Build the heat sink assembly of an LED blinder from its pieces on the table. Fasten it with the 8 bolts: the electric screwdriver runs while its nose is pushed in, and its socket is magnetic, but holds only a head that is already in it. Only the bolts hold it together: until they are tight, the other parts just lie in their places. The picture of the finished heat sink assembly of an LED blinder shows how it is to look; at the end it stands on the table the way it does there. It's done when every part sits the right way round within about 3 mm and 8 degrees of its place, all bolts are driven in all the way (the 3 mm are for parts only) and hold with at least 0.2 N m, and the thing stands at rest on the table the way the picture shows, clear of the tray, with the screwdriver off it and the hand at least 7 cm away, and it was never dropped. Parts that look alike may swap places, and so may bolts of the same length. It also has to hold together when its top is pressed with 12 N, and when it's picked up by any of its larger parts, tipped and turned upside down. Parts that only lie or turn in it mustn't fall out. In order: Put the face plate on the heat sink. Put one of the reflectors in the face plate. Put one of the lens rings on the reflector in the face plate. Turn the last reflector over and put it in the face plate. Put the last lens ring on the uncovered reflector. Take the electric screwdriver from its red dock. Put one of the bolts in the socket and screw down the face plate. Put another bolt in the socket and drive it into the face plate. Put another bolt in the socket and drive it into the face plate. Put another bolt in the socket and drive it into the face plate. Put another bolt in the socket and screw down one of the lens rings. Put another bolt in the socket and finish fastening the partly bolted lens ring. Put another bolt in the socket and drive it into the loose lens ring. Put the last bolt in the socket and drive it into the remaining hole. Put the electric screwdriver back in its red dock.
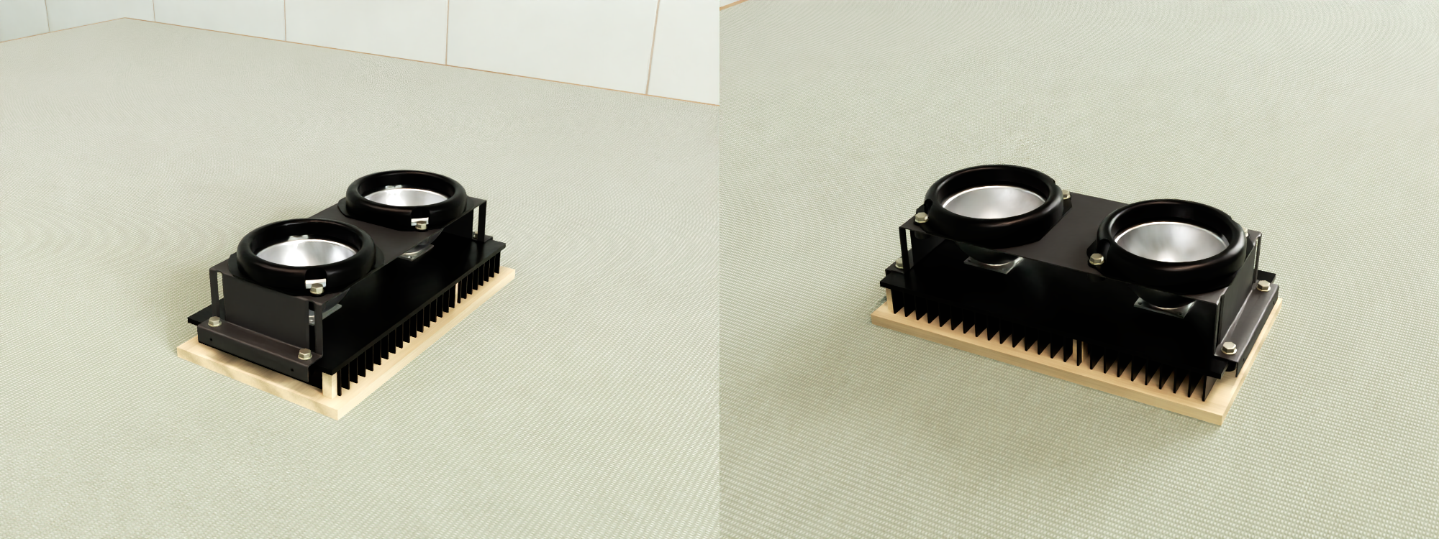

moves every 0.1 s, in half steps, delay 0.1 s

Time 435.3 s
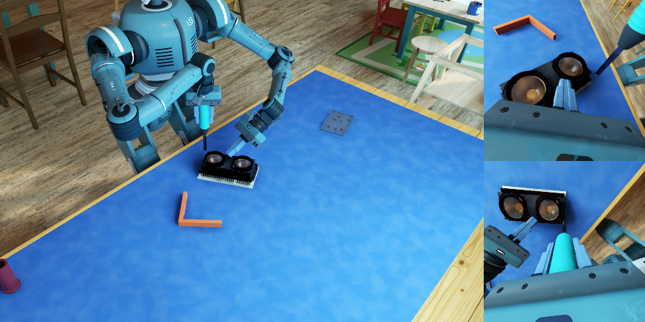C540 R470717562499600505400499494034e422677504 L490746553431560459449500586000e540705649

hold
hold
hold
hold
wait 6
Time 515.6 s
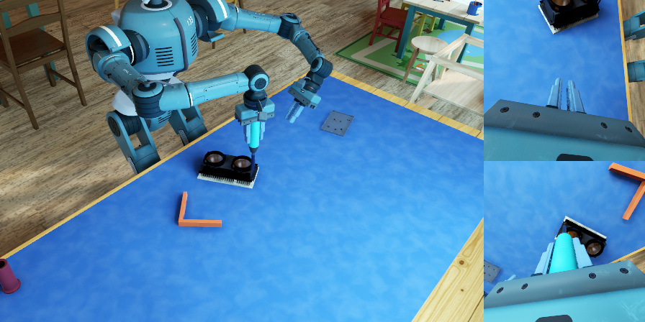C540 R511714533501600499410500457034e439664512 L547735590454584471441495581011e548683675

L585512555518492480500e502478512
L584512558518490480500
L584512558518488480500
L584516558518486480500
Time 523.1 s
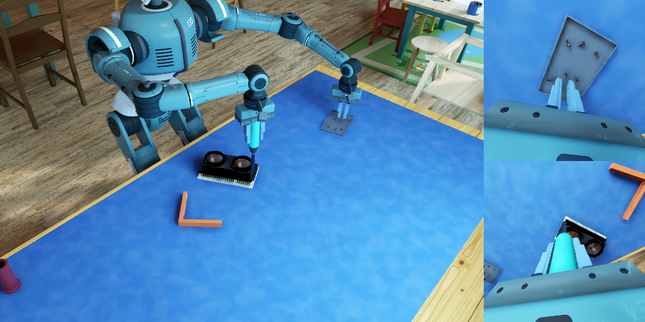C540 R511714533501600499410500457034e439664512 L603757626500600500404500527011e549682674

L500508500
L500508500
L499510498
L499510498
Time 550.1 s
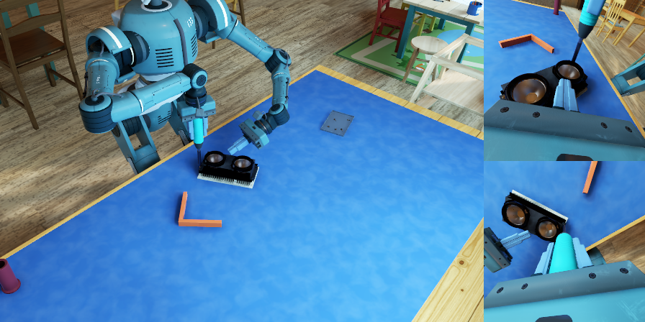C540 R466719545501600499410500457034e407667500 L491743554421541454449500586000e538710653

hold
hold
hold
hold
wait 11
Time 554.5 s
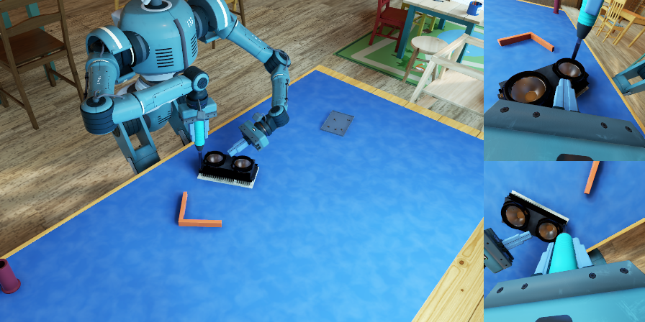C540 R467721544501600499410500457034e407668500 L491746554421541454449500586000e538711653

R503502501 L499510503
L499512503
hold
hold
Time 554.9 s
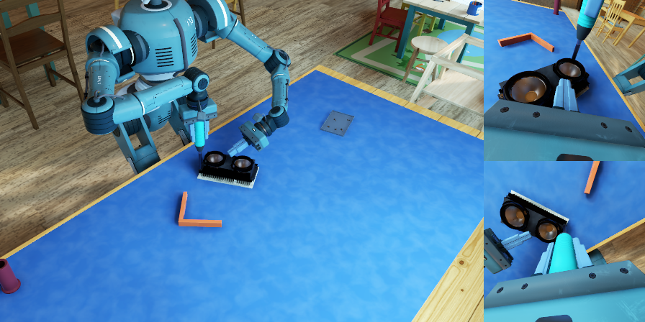C540 R467722544500600499410500457034e408668500 L491746553421540453449500586000e538710653

hold
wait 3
R500502500
R499506498
R499510498
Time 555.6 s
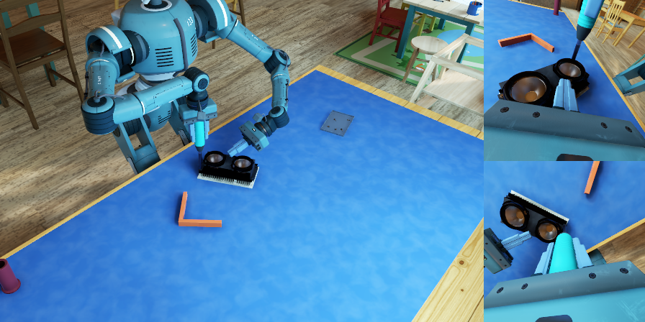C540 R467722544501600499410500457034e408668500 L491746553421540453449500586000e537711653

hold
hold
R500506500
R498508501
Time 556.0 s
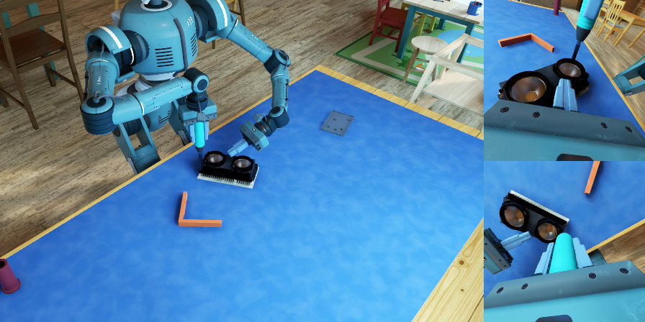C540 R467723544501600499410500457034e407668500 L491746553421540453449500586000e537711653

hold
hold
R499508498
hold
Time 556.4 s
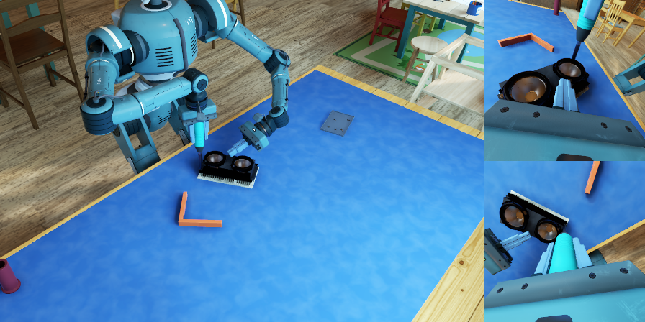C540 R467723544501600499410501457034e407668500 L491746553421540453449500586000e537711653

R501508497
hold
R502508499
hold
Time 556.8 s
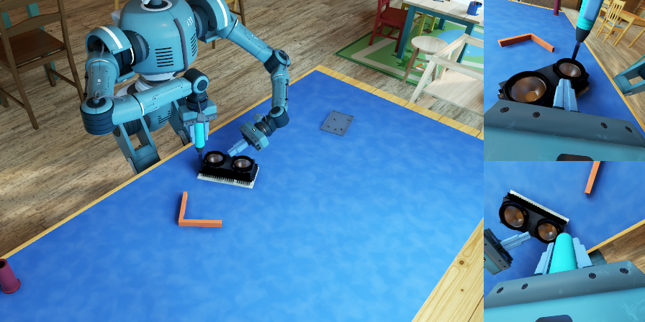C540 R467723544501600499410500457034e407669500 L491746553421540453449500586000e537711653

R500508500
R500508500
hold
R498508501
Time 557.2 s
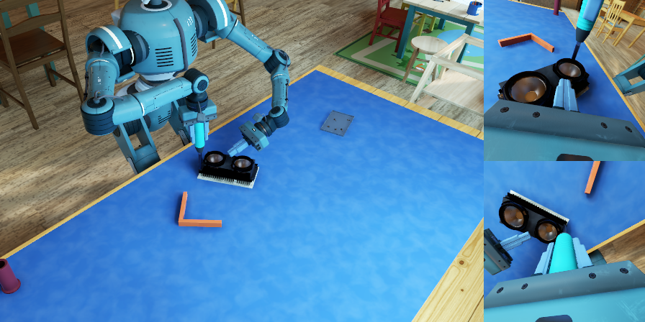C540 R467723544501600499410500457034e408669500 L491746553421540453449500586000e537711653

hold
R497508499
R499508498
hold
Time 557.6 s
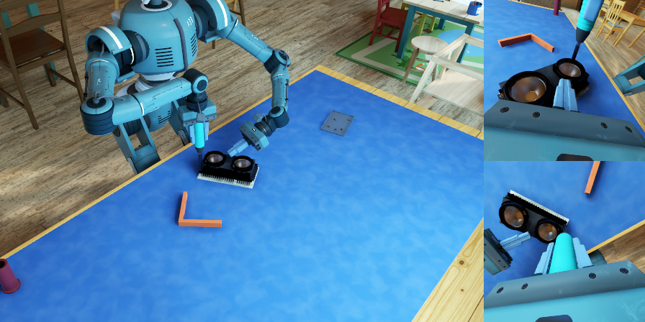C540 R467723544501600499410501457034e407669500 L491746553421540453449500586000e537711653

hold
R500510500
hold
R500508500
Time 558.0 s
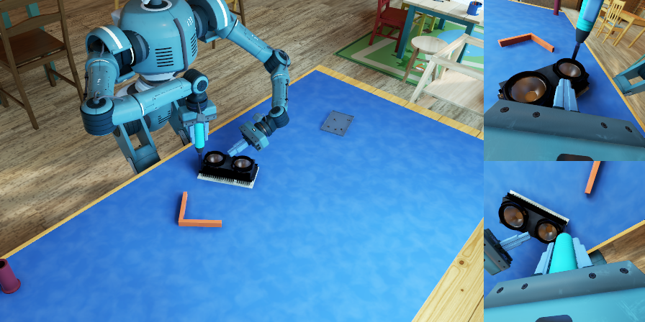C540 R467724544501600499410501457034e407669500 L491746553421540453449500586000e537711653

hold
hold
hold
hold
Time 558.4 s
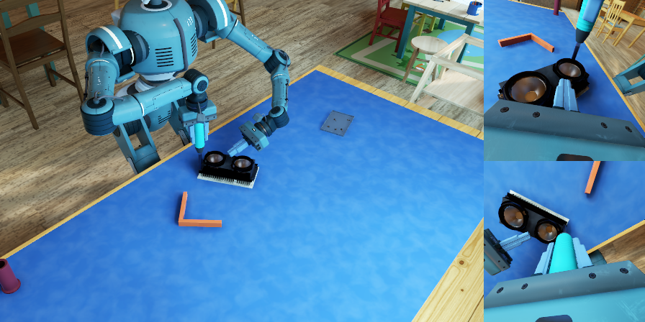C540 R467724544501600499410500457034e407669500 L491746553421540453449500586000e537711653

R500510500
hold
R499508498
hold
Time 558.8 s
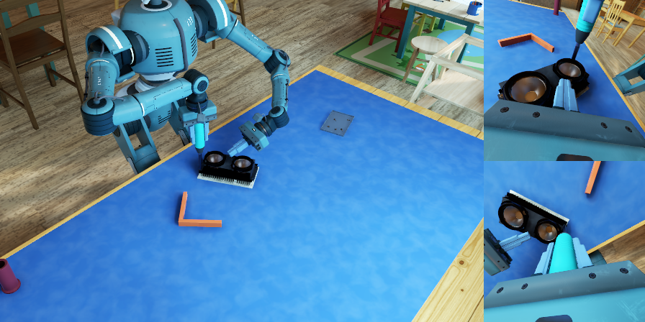C540 R467724544501600499410500457034e408669500 L491746553421540453449500586000e537711653

hold
R500510500
hold
hold
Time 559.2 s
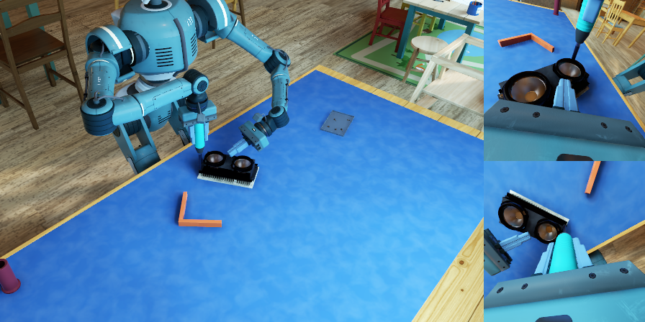C540 R467724544501600499410500457034e407669500 L491746553421540453449500586000e537711653

R499508498
hold
hold
hold
hold
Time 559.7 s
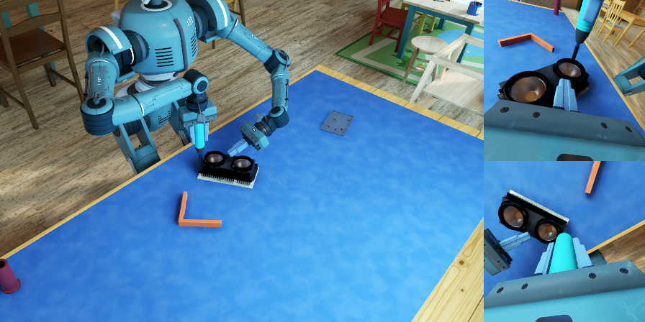C540 R467724544501600499410501457034e407669500 L491746553421540453449500586000e537711653

hold
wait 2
Re500592511
hold
hold
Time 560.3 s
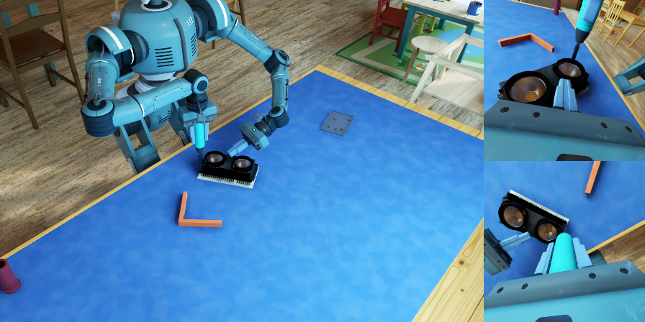C540 R467723544501600499410500457034e408675500 L491746553421540453449500586000e537711653

hold
hold
hold
hold
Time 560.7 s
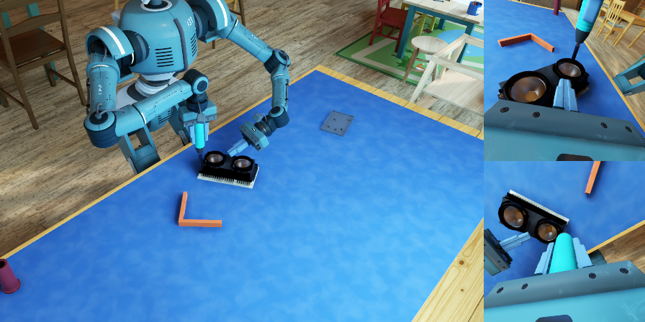C540 R467724544501600499410500457034e407680501 L491746553421540453449500586000e537711653

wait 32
R500504500
R500498500
R499490498
R497480499
R497468499
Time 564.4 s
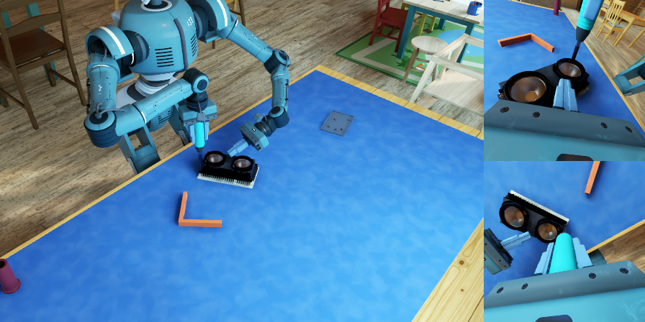C540 R467723544501600499410500457034e408680501 L491746553421540453449500586000e538711653

R500464500
R500466500
R500468500e504472499
R500478500 L501508502
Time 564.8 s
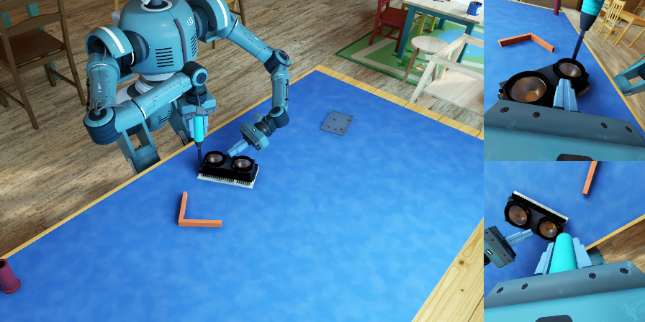C540 R467716544501600499410500457034e408676500 L491746553421540453449500586000e538711653

L501502504
L499484503
R502498499 L499462503501500497500
L514450509496502491500
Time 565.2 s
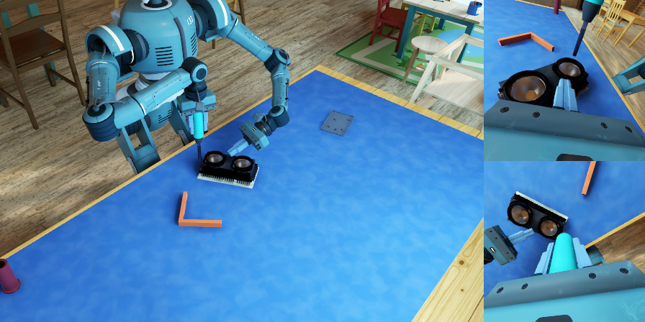C540 R467714544501600499410500457034e408674500 L491745554421541454449499586000e538709653

L537450524493506481514
L557460538490512474511
L569474544490516469500
L574486547490516468500
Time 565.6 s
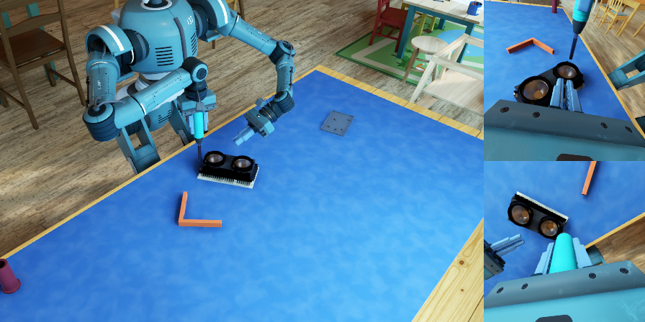C540 R467713544501600499410500457034e408674500 L498735558425548455453509588010e542702658

L573494545490518468500
L572498547490518468500
L572502547490520469500
L573502549492522469500
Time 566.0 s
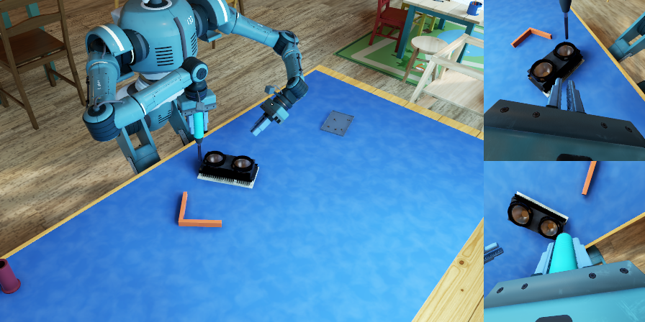C540 R467714544501600499410500457034e408674500 L513733568432562460469526591011e546695665

L572502547492522469500
L574502547492522469500
L572504547495522470500
L574506549495524470500
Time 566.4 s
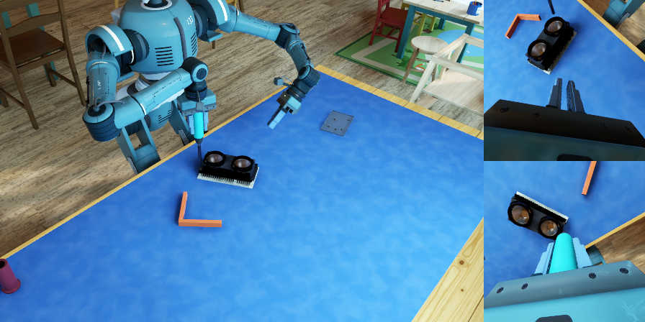C540 R467714544501600499410500457034e408674500 L529733578442574465490536593011e547690671

L574508549495526470500
L575508550497526471500e505478519
Re500496500 L573508551497526471500
L573510549498526473500
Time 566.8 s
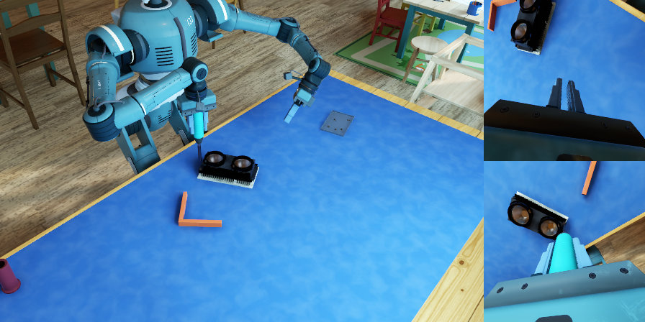C540 R467714544501600499410500457034e408674500 L544735588453584472515539591011e547686675

L572512547500528472500
L572518547503528473500
R500498500 L574516547503528473500
L574516549503530473500
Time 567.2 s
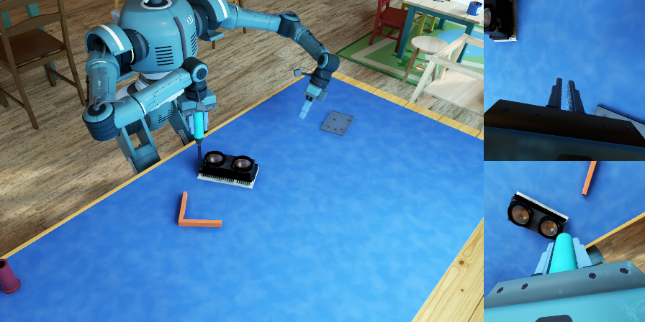C540 R467714544501600499410500457034e408673500 L560737599466592480540534585011e548682678

L575516550503530475500
L575520550504530477500
L575524550506530476500
L573526549506530476500
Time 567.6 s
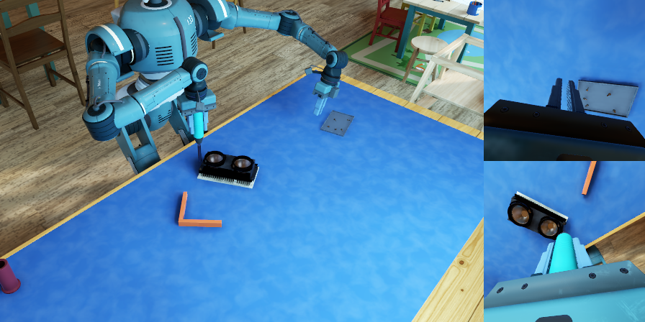C540 R467714544501600499410500457034e408673500 L574740608478597487560524576011e547681679

L571526550507530478500
L565530548509528479500
L563534542510526481500
L548540531507520484500
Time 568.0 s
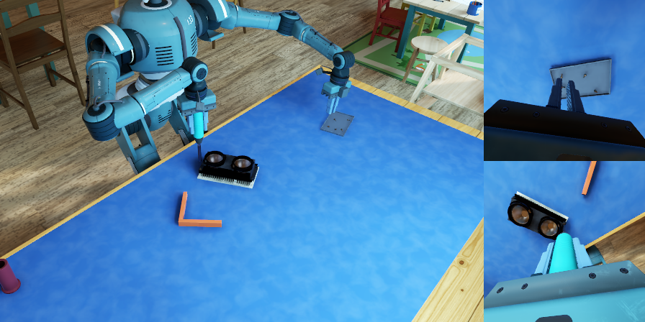C540 R467714544501600499410500457034e408673500 L591746619493600496580508560011e547682679

L531542518503514490500
L514534509
L506522504501502497500
L502510499
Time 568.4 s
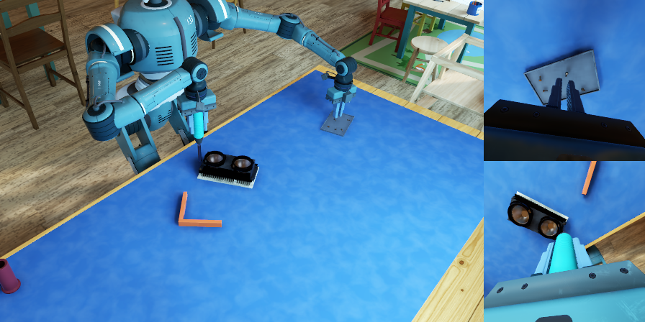C540 R467714544501600499410500457034e408673500 L598754624500600499586501550011e547684677

hold
hold
L498500501
hold
hold
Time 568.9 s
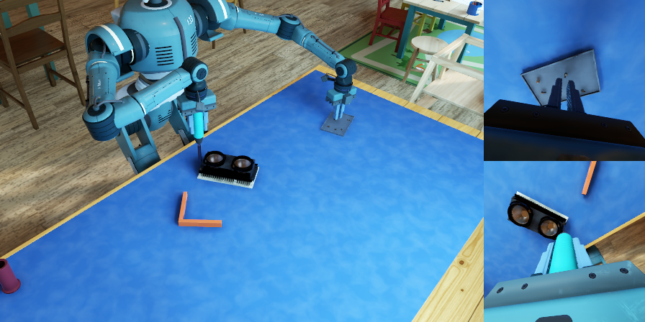C540 R467714544501600499410500457034e408673500 L599756624501600500586500550011e547684677

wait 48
L500504500
L500506500
L500508500
L500508500
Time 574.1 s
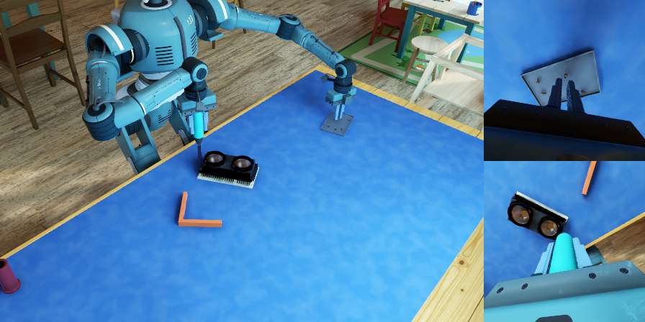C540 R467714544501600499410500457034e408673500 L598756624500600500586500550011e547685677

L500510500
L502510499
L502508499
L503508501
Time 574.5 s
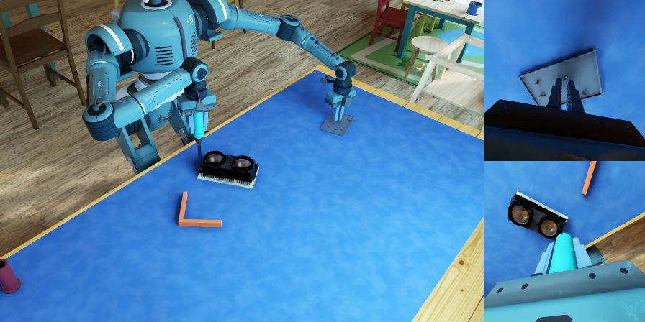C540 R467714544501600499410500457034e408673500 L599758624500600500586500550011e547686676

L503508501
L500508500
L500508500
L500508500
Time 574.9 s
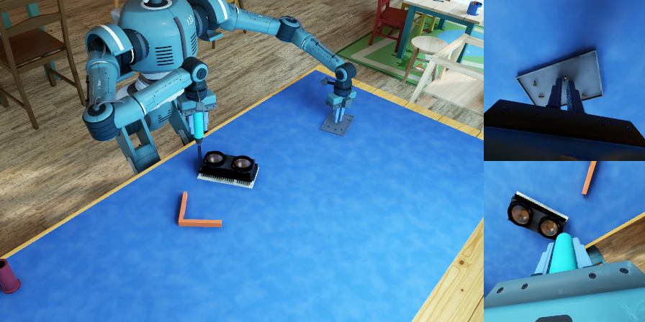C540 R467714544501600499410500457034e408673500 L599760624500600500586500550011e547686675

hold
L500500500
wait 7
L500500500500500500497
hold
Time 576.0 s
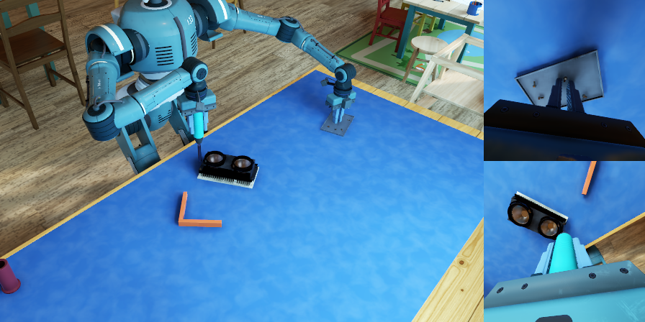C540 R467714544501600499410500457034e408673500 L599761624500600500586500550011e547687675

hold
L500500500500500500497
hold
hold
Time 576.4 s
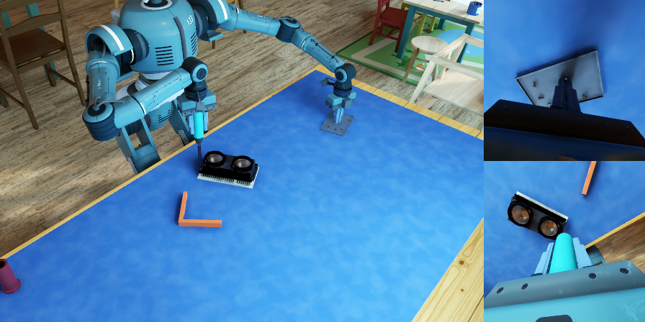C540 R467714544501600499410500457034e408673500 L599761624500600500586500550002e547687675

hold
hold
hold
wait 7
L500494500
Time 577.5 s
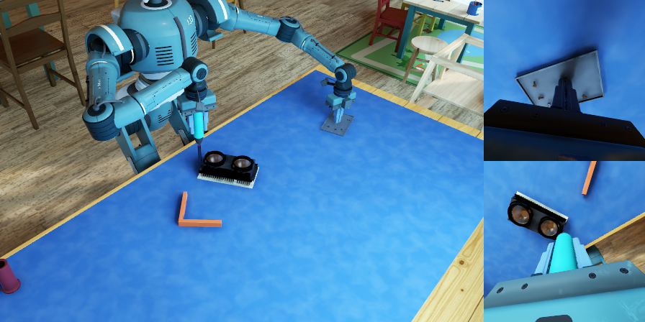C540 R467714544501600499410500457034e408673500 L599761624500600500586500550002e547687675

L498484501
L498466501
L492454497499496503500
L470450484495488510500
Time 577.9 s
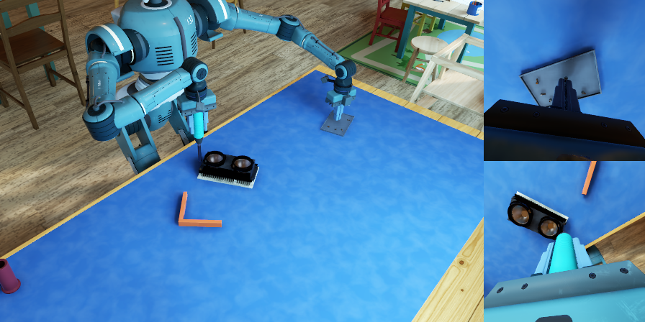C540 R467714544501600499410500457034e408673500 L599756624500600500586500551002e547685676

L448454471492478518500
L434462463492472523500
L428472459491470527500
L426480458492470529500
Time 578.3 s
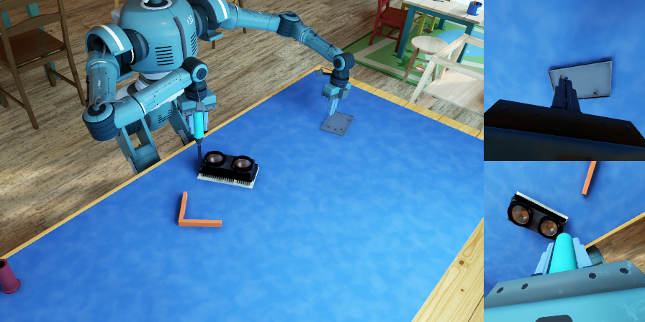C540 R467714544501600499410500457034e408673500 L587747618488599493576513564002e547683679

L425482456494468528500
L423484457496468529500
L423486457497470531500e499502498
L423488457497470531500
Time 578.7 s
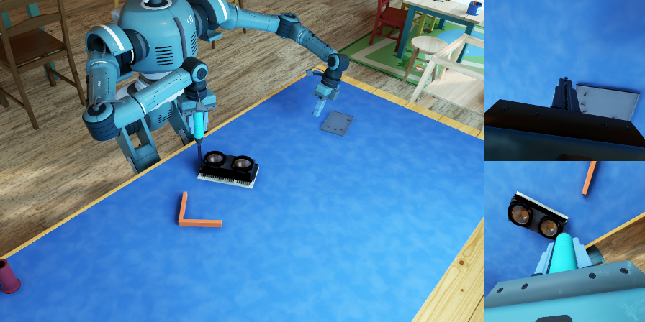C540 R467714544501600499410500457034e408673500 L571743609470594485555530578002e546684679

L424488459499470530500
L423490457500472532500
R500496500 L423492457502474533500
R500492500 L421494457502474533500
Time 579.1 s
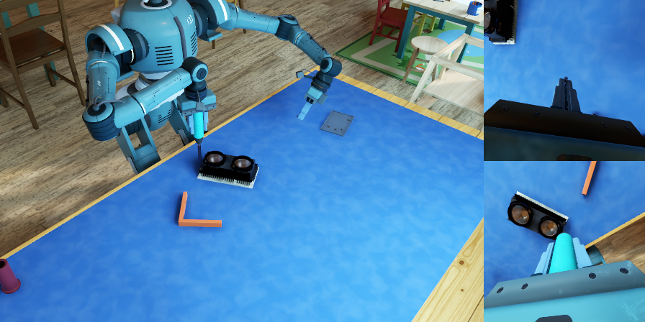C540 R467714544501600499410500457034e408673500 L555741600454586476529540587002e546686679

R500482500e499478498 L423492457504474533500
R501466502e503460497 L423492457505474535500
R505450507500498500500 L425490456505476536500e498520490
R523436521500490500500e537446507 L426494458507478536500
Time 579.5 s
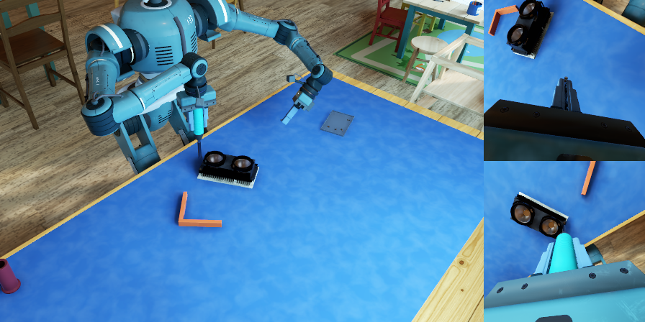C540 R467709544501600499410500457034e408669500 L539740590440573469502541591002e545690677

R544428537500482500500e562434517 L428490457507478536500e494516483
R559438548500478500500e575430527 L427498460510478537500
R570450553500476500500e578440536 L428498459510480537500
R575456555499472498500 L428488457510482537500
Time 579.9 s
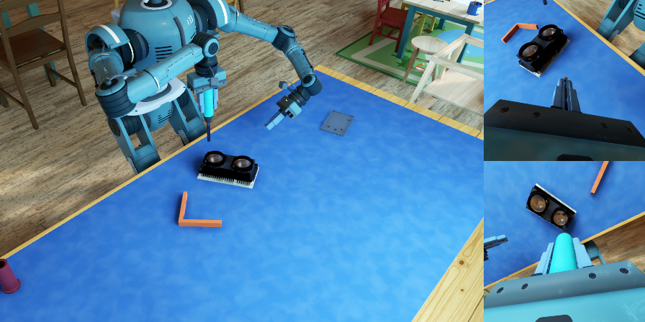C540 R477696552500600499416500446034e420657503 L523738582428558463478531592002e544695674

R574470557499472498500 L427490460512484536500
R573488556499472498500 L427492462513486538500
R565508548500476500500 L430494463513486538500e486526475
R545530532502484499500 L435496465511488534500
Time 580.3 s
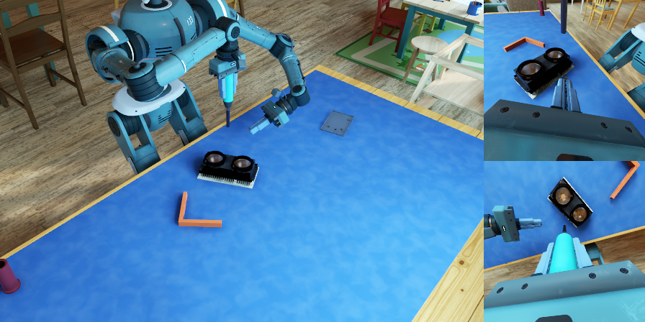C540 R492691564501600499429500430034e437650513 L507736573418540458461515591002e542702670

R521538515501492497500 L445496470511492528500
R506532504 L460498479508494521500
R500518500 L478496487504496511500
L490498495502498506500
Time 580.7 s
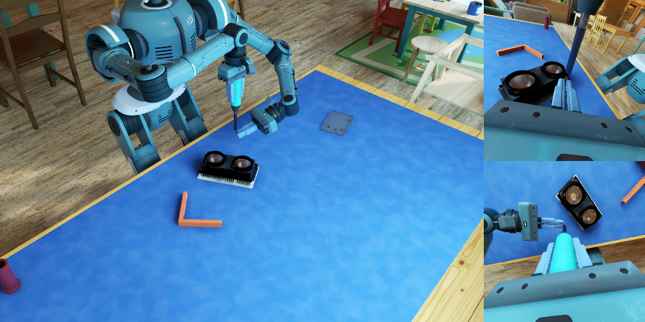C540 R497698567501600499432501426034e443653516 L498736568415529456455501589002e539706665

R499500498 L497498499
hold
hold
hold
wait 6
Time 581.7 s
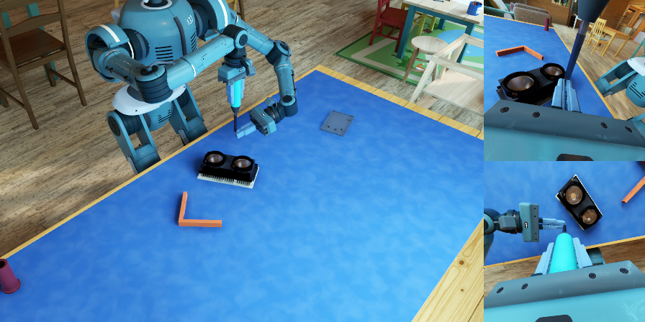C540 R497699567502600500432501426034e443654516 L497735567414527456454499589002e539707665

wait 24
R500500500
R501500497
R501502497
R499502498
R498502501
